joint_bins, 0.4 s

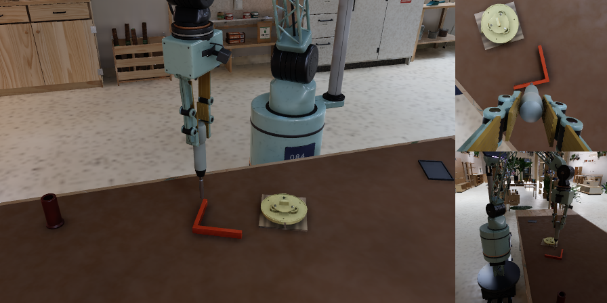R joints 46 20 108 -1 54 -87, 480 -465 278, -4 2 -100, 67 -75 -4, 36. Torso joints 8. Base. Camera 1366 -654 736, -83 25 -49, 29 96 0

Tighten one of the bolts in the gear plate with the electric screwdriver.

103 116 149 127 115 129 35 128 128 128 128
